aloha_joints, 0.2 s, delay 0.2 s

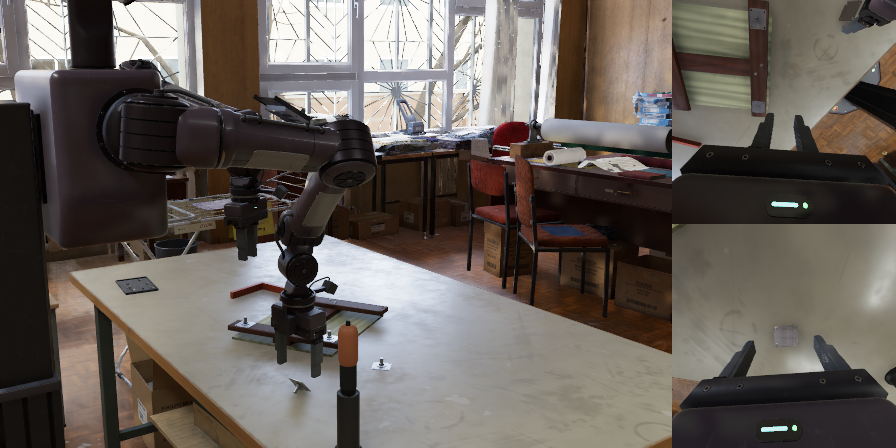R joints 84 11 -125 90 -52 -6 -28, 414 -29 59, 1 3 -100, 27 -96 -3, 84. L joints 109 49 -121 115 -70 4 -86, 430 220 236, 0 0 -100, -85 -52 0, 29. Torso joints 815. Base. Camera -292 -1245 651, 54 82 -21, 84 -55 0
[1.904, 0.863, -2.104, 2.000, -1.229, 0.078, -1.500, 0.26, 1.463, 0.197, -2.175, 1.563, -0.909, -0.107, -0.485, 0.77, 0.815, 0.000, 0.000, 0.000]

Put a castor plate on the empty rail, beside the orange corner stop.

[1.911, 0.874, -2.103, 2.013, -1.239, 0.082, -1.500, 0.26, 1.455, 0.164, -2.182, 1.527, -0.932, -0.087, -0.495, 0.77, 0.815, 0.000, 0.000, 0.000]
